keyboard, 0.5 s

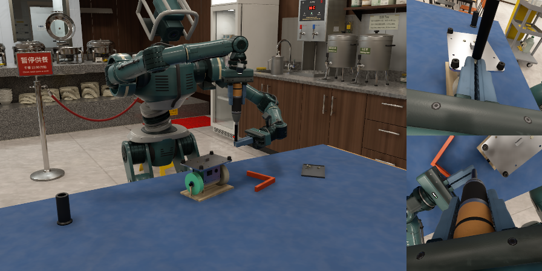R 125 255 1454, 0 100 0, -97 0 -26, 37. L 132 422 1460, -86 13 -49, -49 0 87, 3. Base. Camera 590, 0 26 97, 100 1 0

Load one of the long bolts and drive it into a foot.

R> x6 L> a1 f1 z10
